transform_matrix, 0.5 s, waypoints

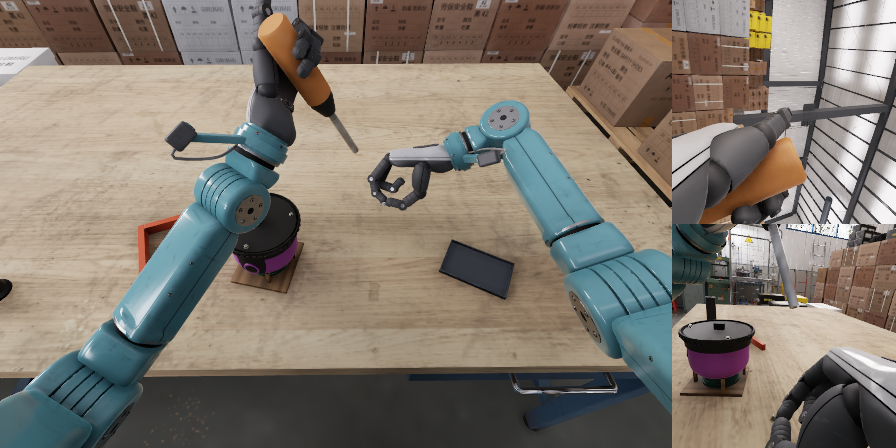R 582 -82 81, -44 45 -78, 57 81 14, 0, tips 18 38 106, 19 51 108, 6 44 69. L 566 10 379, 0 -68 73, -99 -8 -8, 0, tips 65 -96 78, 20 -28 80, 4 -26 67. Base. Head 0 50. Camera 186 -1 501, 64 0 -77, 0 -100 0
right matrix: -0.695 0.568 -0.441 0.582 0.378 0.810 0.448 -0.082 0.611 0.145 -0.778 0.081; gripper: 0.000; thumb: 0.018 0.038 0.106; index: 0.019 0.051 0.108; middle: 0.006 0.044 0.069
left matrix: -0.109 -0.994 -0.004 0.566 0.726 -0.077 -0.683 0.010 0.679 -0.077 0.730 0.379; gripper: 0.000; thumb: 0.065 -0.096 0.078; index: 0.020 -0.028 0.080; middle: 0.004 -0.026 0.067
base: 0.000 0.000 0.000
head: 0.001 0.871

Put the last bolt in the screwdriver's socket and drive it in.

right matrix: -0.463 0.734 -0.497 0.598 0.340 0.665 0.665 -0.056 0.819 0.139 -0.557 0.110; thumb: 0.018 0.040 0.105; index: 0.020 0.051 0.108
left matrix: -0.108 -0.994 -0.005 0.566 0.724 -0.075 -0.686 0.008 0.682 -0.077 0.727 0.372; thumb: 0.065 -0.096 0.079; index: 0.021 -0.030 0.070; middle: 0.005 -0.031 0.060
head: 0.000 0.881
